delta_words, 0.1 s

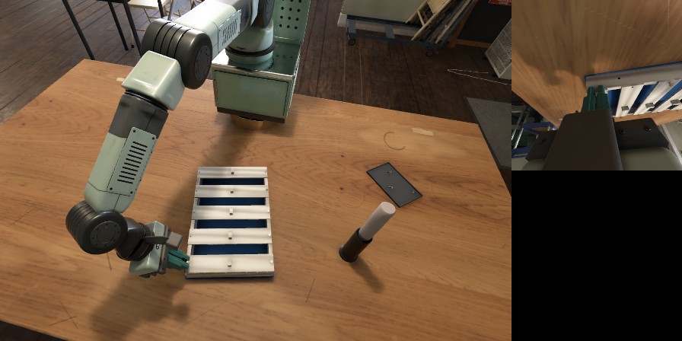R -148 597 196, 44 90 3, -7 0 100, 6. Camera 651, 3 79 62, 100 -4 0

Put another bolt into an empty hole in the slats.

R left 1 down 2 tipright 6 close 6
